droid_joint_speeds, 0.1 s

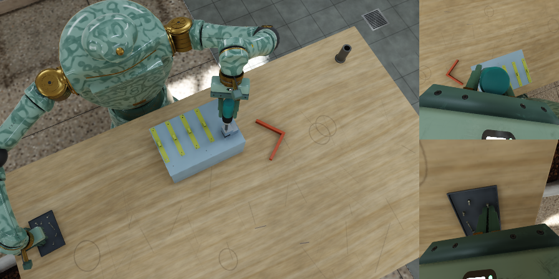R joints 87 68 -74 69 116 -102 -155, 546 -548 15, 0 0 -100, 13 -99 0, 2. L joints 124 53 -58 107 151 -134 79, 505 237 381, 41 -23 -88, -50 -86 -1, 33. Torso joints 179. Base. Camera 864 8 1384, -29 13 -95, 43 90 0

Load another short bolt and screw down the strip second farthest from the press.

[0.00, 0.00, 0.00, 0.00, 0.00, 0.00, 0.00, 1.00, -0.02, 0.01, 0.01, 0.03, -0.02, 0.02, 0.00, 1.00, 0.000, 0.000, 0.000, 0.00]
